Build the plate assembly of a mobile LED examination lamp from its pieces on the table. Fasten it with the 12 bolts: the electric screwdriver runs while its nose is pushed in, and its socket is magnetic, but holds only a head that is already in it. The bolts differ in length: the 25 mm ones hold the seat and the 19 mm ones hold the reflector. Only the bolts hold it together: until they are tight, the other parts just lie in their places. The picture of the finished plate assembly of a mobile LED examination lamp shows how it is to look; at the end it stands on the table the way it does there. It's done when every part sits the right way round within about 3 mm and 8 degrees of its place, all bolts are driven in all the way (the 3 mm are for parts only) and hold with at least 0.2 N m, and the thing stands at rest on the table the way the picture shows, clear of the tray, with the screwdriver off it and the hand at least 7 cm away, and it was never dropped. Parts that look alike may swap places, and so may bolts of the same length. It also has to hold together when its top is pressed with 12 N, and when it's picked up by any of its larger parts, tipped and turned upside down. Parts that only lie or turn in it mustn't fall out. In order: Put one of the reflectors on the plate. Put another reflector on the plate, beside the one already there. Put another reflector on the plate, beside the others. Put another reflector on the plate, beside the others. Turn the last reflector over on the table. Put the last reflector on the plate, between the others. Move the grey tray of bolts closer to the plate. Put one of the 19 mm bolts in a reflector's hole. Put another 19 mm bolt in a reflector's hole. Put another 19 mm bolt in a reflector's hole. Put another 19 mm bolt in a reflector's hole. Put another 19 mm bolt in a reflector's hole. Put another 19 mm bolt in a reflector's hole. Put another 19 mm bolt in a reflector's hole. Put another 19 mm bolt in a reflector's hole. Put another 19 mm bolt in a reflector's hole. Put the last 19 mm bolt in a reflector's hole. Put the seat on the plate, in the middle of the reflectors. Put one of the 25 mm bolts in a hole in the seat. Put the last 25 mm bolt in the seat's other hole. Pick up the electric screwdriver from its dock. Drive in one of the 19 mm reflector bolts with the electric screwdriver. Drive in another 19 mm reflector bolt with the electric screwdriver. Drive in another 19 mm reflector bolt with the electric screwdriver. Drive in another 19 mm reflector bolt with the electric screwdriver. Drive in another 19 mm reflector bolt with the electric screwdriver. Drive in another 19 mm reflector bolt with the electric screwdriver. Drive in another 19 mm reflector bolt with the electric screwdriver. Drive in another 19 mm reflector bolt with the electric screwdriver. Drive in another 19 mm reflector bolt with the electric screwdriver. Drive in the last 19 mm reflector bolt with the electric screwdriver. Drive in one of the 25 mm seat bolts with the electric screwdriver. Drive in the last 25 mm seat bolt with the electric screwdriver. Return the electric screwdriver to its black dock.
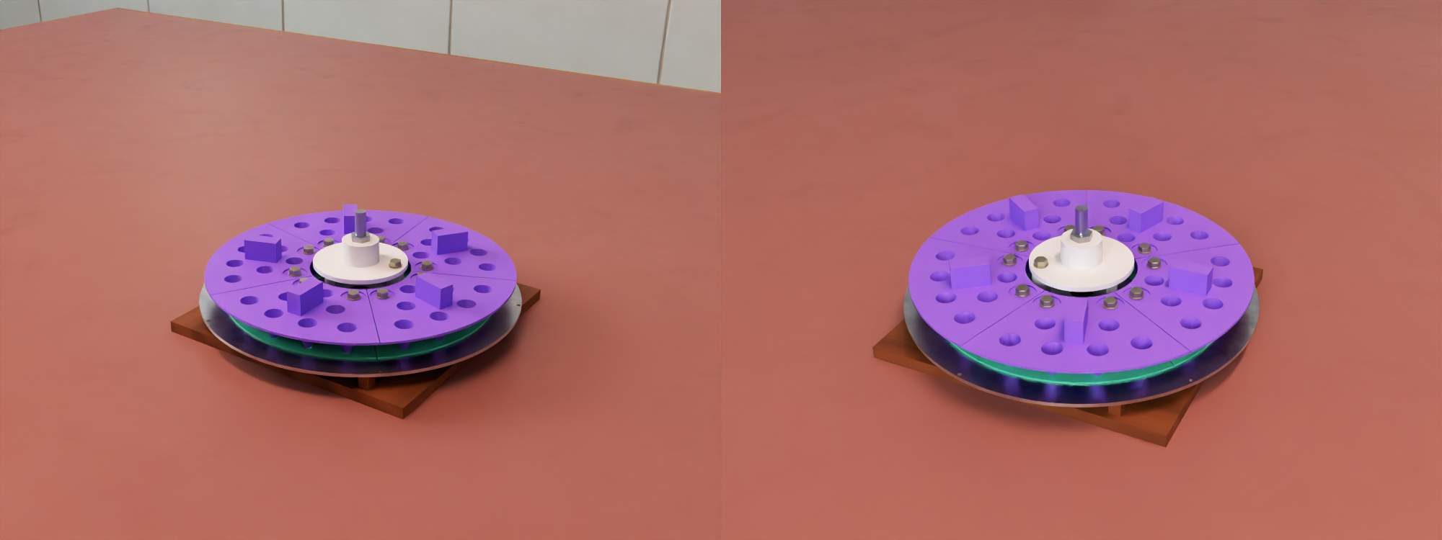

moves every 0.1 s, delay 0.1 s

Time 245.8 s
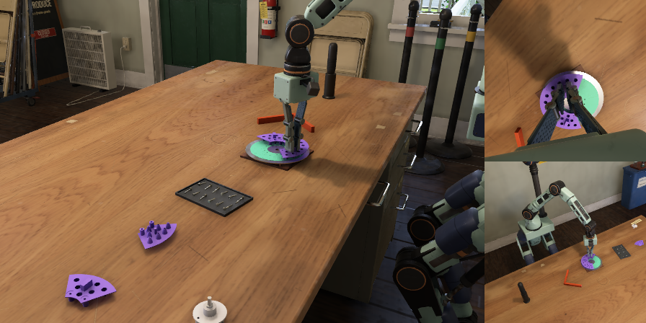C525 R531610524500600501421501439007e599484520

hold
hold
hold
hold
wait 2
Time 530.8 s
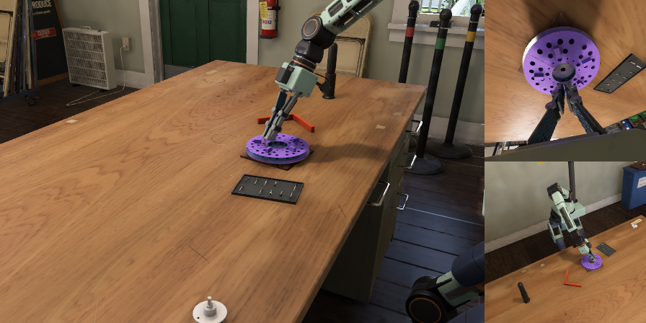C525 R518608535458588477541495409006e607492517

hold
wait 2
R500501500
hold
hold
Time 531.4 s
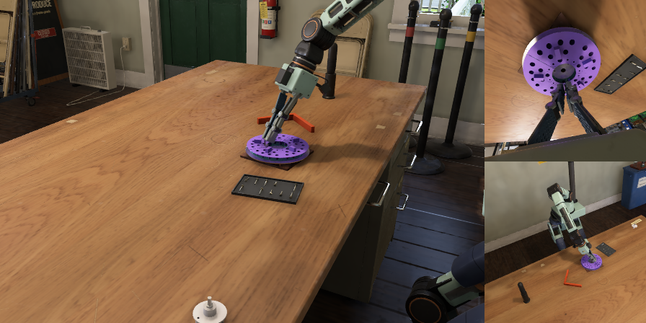C525 R518608534458588477541495409006e607493518

R499501500
hold
R500501500
R501501500
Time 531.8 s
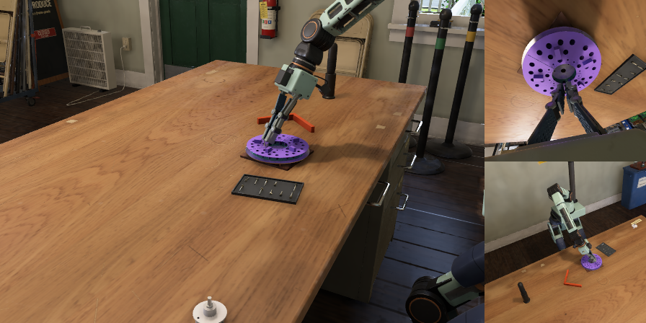C525 R517609534458588477541495409006e607493518

hold
R500501500
hold
hold
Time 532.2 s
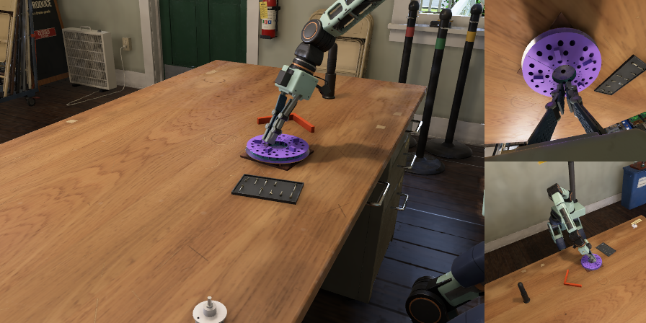C525 R518609534458588477541495409006e607493518

hold
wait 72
R500500500500500500505
hold
hold
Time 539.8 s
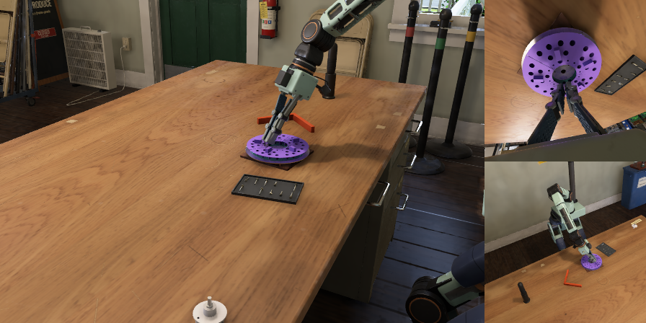C525 R518609534458588477541495409011e607493518

hold
hold
hold
hold
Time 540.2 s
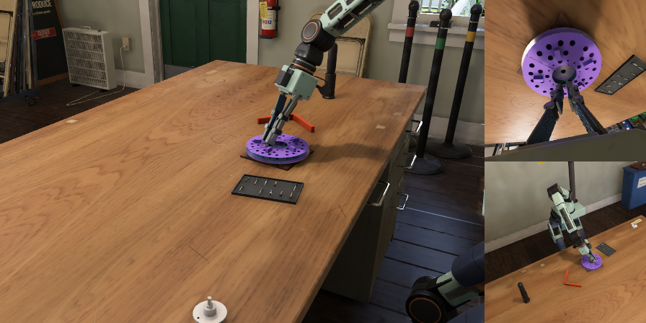C525 R518609534458588477541495409011e607493518

hold
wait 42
R500498500
R499496500
R499492500
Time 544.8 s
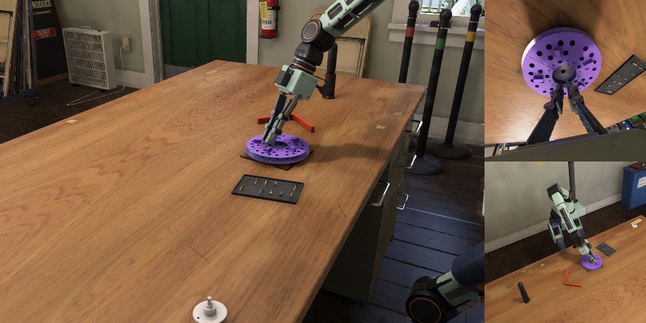C525 R518609534458588477541495409011e607493518

R500489498500499499500
R501488493502497497500
R501489486505495495500
R501493476507491492500
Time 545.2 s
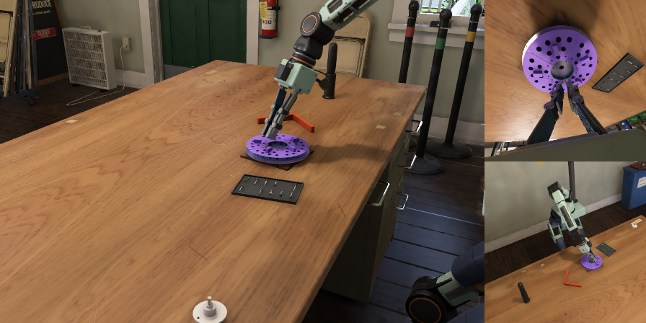C525 R518604532462590478544496410011e605488513

R500498467510487488500
R500503460513484485500
R501506455515483484511
R502507456516483483500
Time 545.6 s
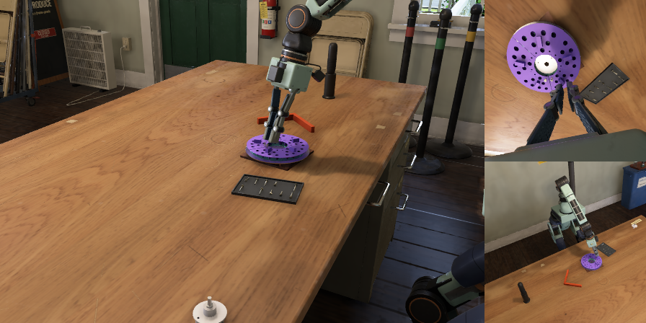C525 R518604515485598489563501423011e592480497

R502506458518484483500
R502505462520486484500
R502504466521488485500e468502450
R502504470522489485500
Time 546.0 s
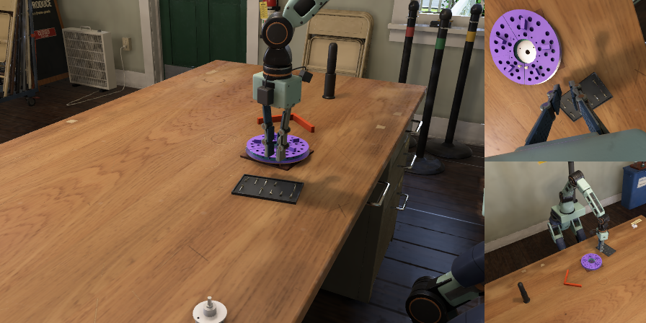C525 R519606500506599513578503437022e577479475

R501505472523490485500
R500504470524490486500
R501504471524490486500
R502505472523490486500
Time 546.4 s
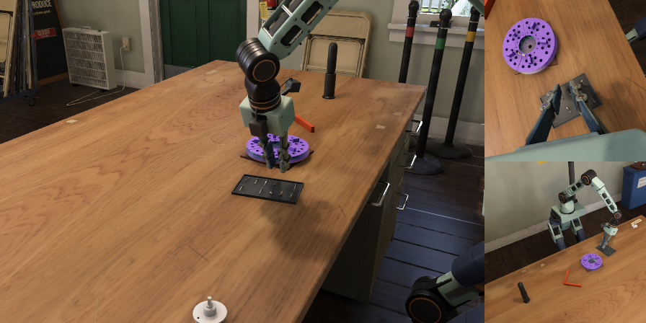C525 R519608486523582552588505453022e564487453

R501506473521490487500
R501506478518491489500
R501506483514494492500
R500506490509496495500
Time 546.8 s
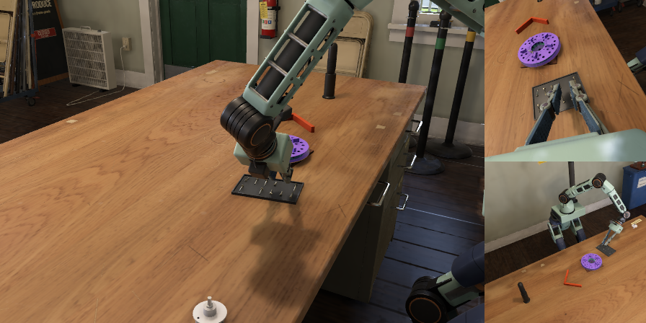C525 R519610476527561575594501466022e556500436

R500505495504498497500
R501503498
hold
hold
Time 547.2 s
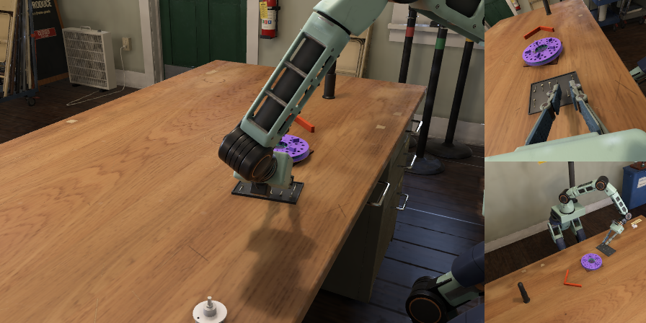C525 R520611475527557578594499467022e554503433

hold
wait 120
R500501500
R500502500501500500500
R499504500501500500489
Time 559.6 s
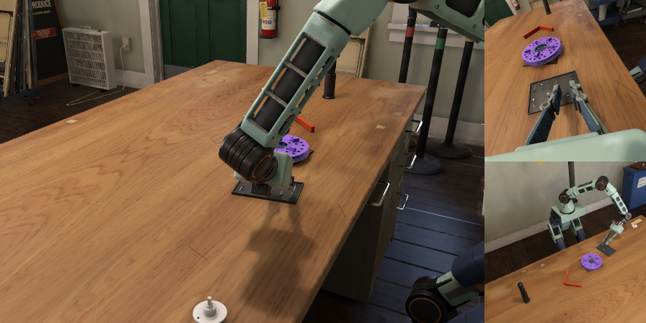C525 R520612474527557578594500467022e554504433

R499507499
R500508499500501501500
R500507499
R500506499
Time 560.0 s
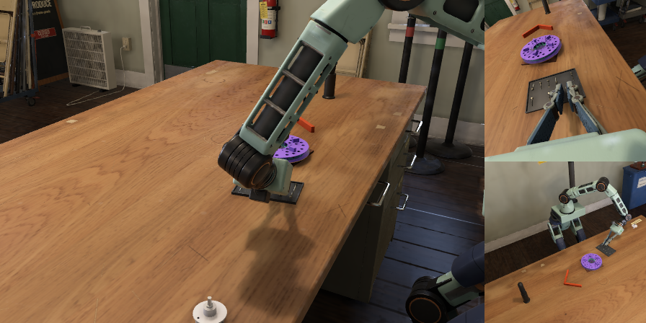C525 R519615474528557578594500466011e553506433

R500505499
R500504500
R500503500
hold
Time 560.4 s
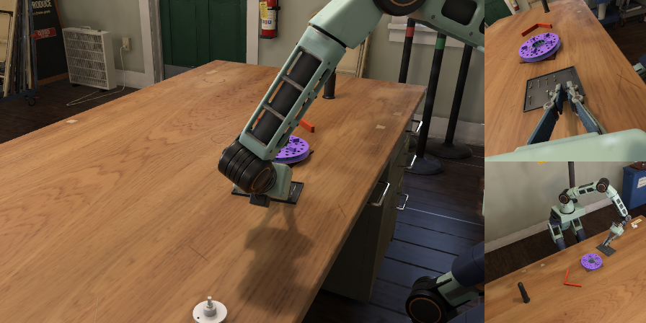C525 R519617474527557578594500466011e553508432

R500501500
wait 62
R500501500500500500495
hold
hold
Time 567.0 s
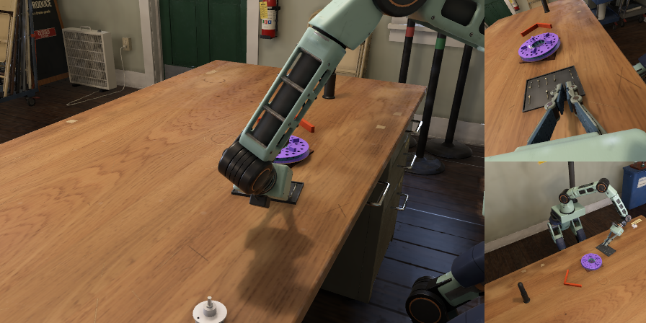C525 R520617474528557578594500466006e553508432

hold
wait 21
R500498500
R500494500
R500488504498500500500
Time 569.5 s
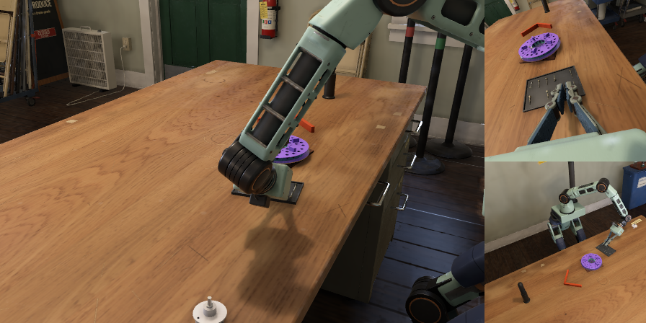C525 R519616474527557578594500466006e553507432

R500482509496501502500
R500476516492502504500
R499472524487503506500
R498471533482503508500
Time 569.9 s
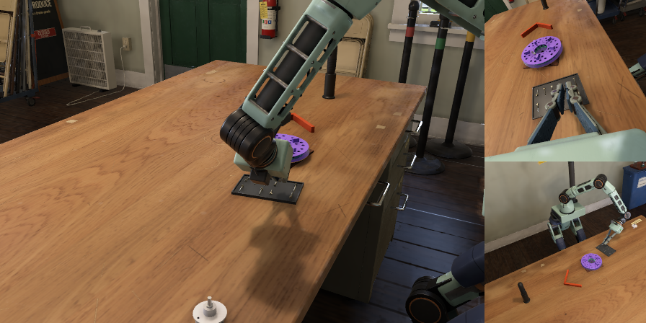C525 R519604482525570567593502464006e559493441

R498472540478504510500
R499477543476505511500
R499482544475505512500
R499487544474504512500
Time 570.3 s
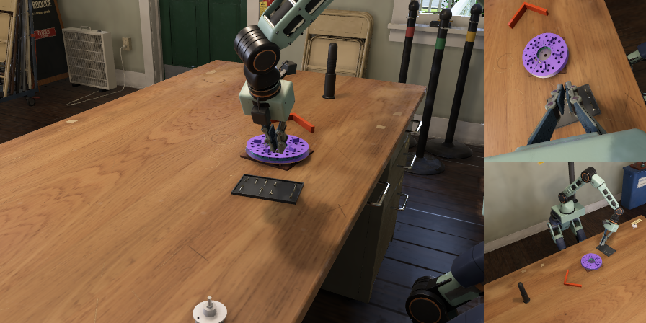C525 R519596499516590540590503458006e575477464

R499492544474504512500
R498497546474505512500
R497501547475505512500
R497506546475504512500
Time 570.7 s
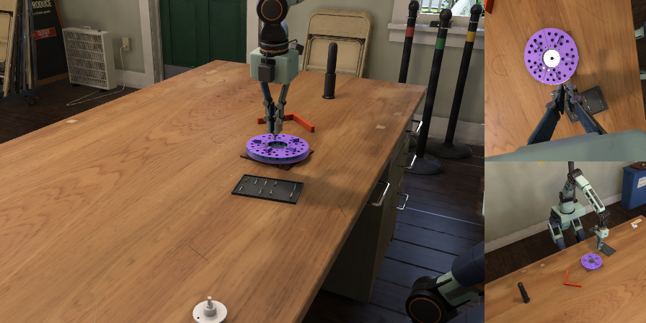C525 R518594519501600503587501451006e587478489

R497510546474504512500
R498515544475504512500
R499521539478504511500
R500523530484504508500
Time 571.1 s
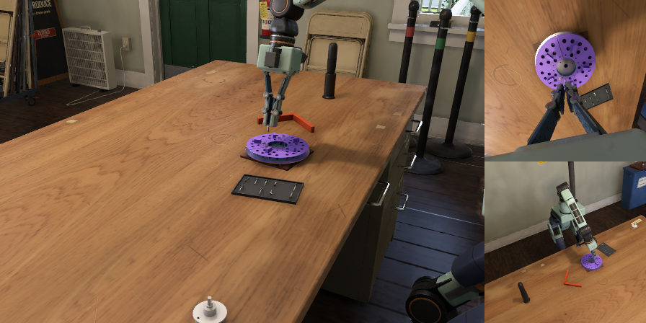C525 R517599538483593468584497446006e594497514

R501522520489502506500
R500516509494501504500
R499511503
R499506500
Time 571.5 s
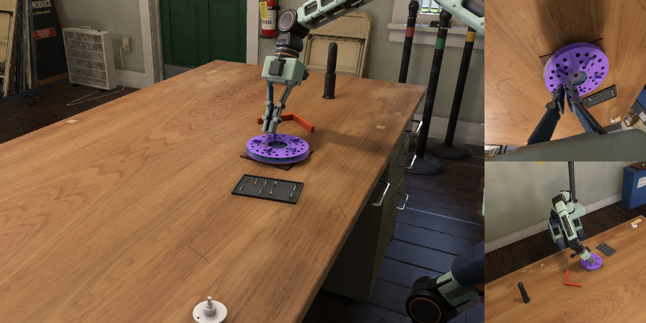C525 R517607543477588459583496445006e596509522

hold
hold
hold
hold
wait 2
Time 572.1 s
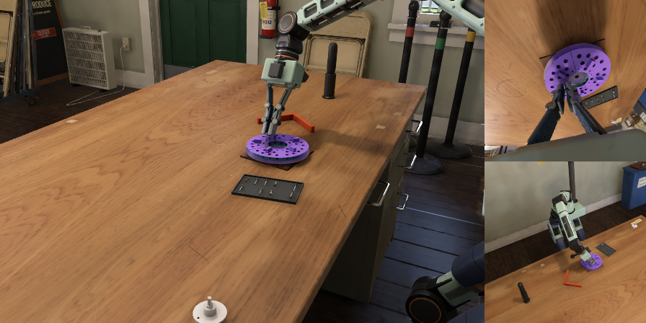C525 R517607543477588459583496444006e596509522

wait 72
R500500500499500500500
R500501500
R499502500499500499500
R499502500499500499500
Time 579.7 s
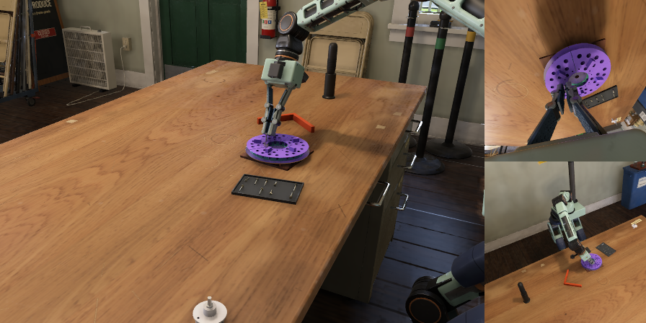C525 R517607543477588458583495444006e595510522

R500502500499500499500
hold
hold
R500501499
hold
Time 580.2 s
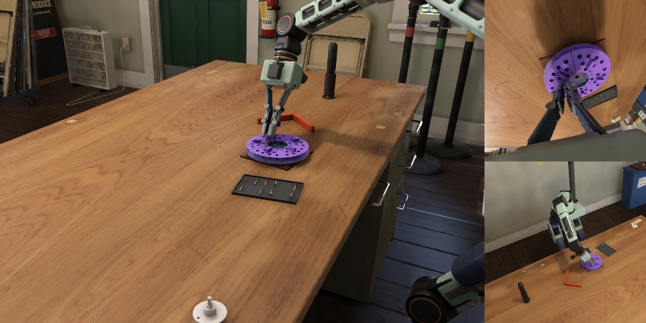C525 R517608543478588457583494445006e594511522

hold
R500500501
R500501501
hold
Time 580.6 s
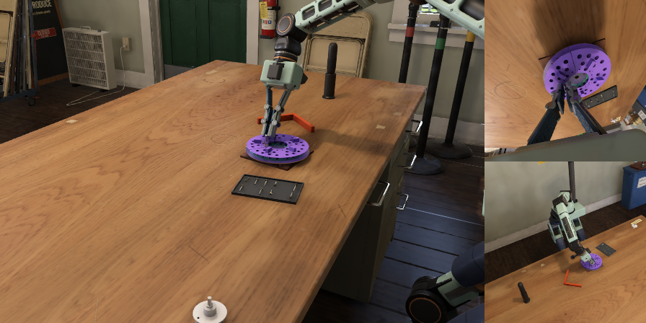C525 R517608543478588457583494444006e594512522

hold
R500501499
R500502499
R500502500
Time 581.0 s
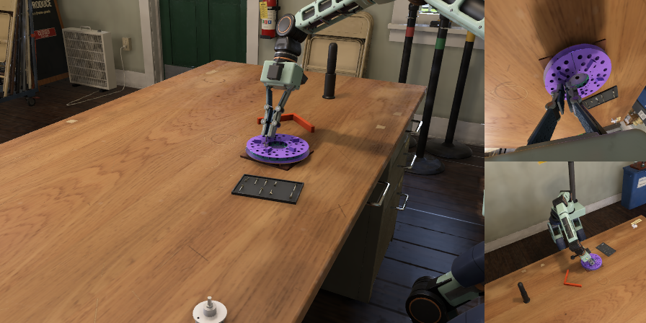C525 R517609543478588457583494445006e594512522

hold
hold
hold
hold
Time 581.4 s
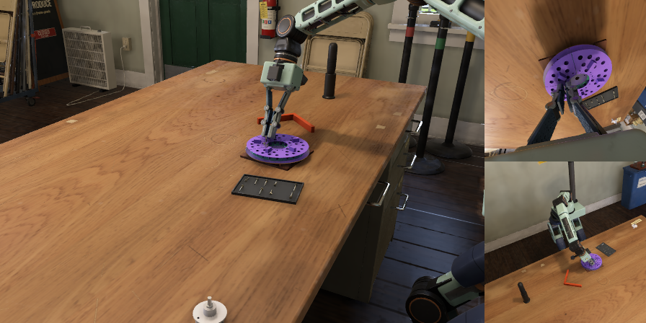C525 R517609543478588457583494445006e594512522

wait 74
R501501500
hold
R500500500
hold
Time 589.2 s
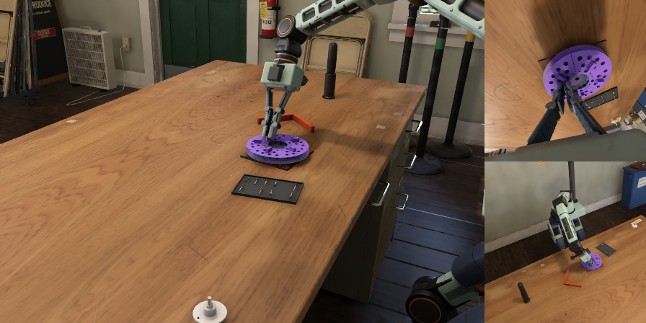C525 R517609543478588457583494444006e594512522

hold
hold
hold
hold
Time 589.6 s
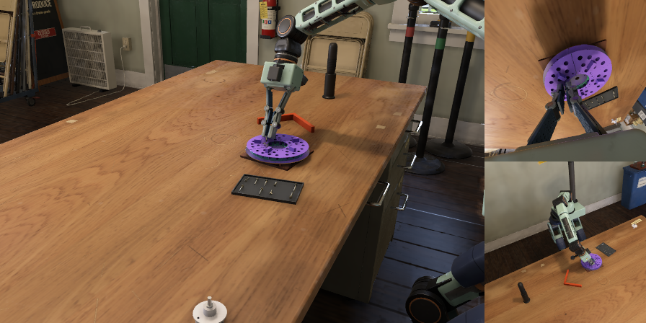C525 R517609543478588457583494445006e594512522

hold
hold
hold
hold
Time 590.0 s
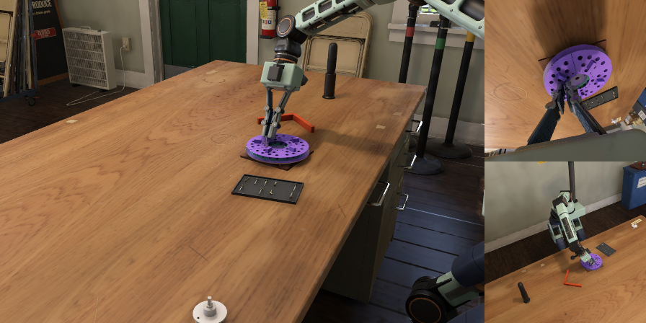C525 R517609543478588457583494445006e594512522

hold
hold
hold
hold
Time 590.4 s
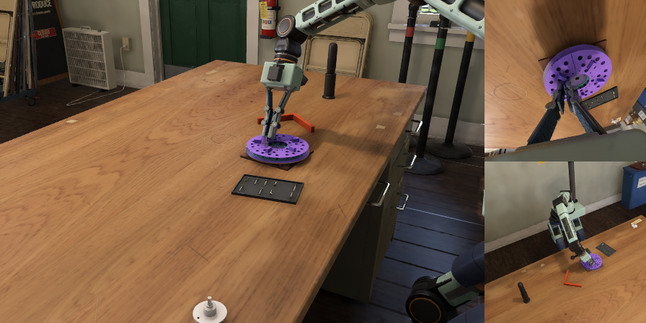C525 R517609543478588457583494445006e594512522

hold
hold
hold
hold
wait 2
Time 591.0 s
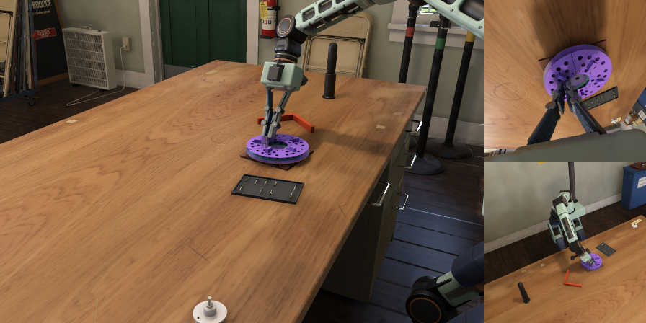C525 R517609543478588457583494445006e594512522

hold
hold
hold
hold
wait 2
